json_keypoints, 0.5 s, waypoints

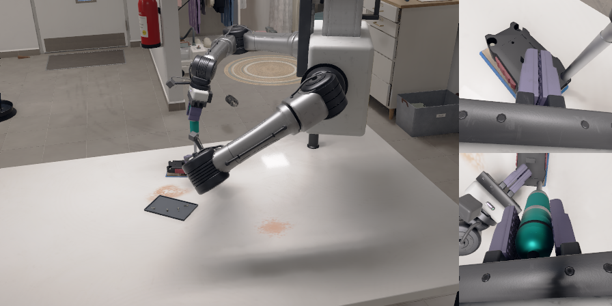R 480 -59 220, 25 10 -96, 36 -93 0, 32. L 495 -21 57, 74 -58 -33, -62 -79 0, 1. Base. Camera 62 1579 948, 16 -87 -46, -99 -17 -2
{"right": {"points": [450.0, -71.3, 335.1, 470.4, -35.0, 219.6, 489.2, -83.3, 219.4]}, "left": {"points": [405.7, 48.4, 95.9, 488.4, -29.9, 56.5, 501.6, -13.0, 56.5]}, "base": [0.0, 0.0, 0.000]}

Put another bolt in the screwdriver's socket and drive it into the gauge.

{"right": {"points": [450.1, -71.6, 329.1, 476.1, -50.1, 213.5, 483.3, -68.7, 213.4]}, "left": {"points": [404.4, 48.8, 91.8, 485.4, -30.8, 50.9, 501.2, -10.5, 50.8]}, "base": [-0.2, 0.0, 0.000]}
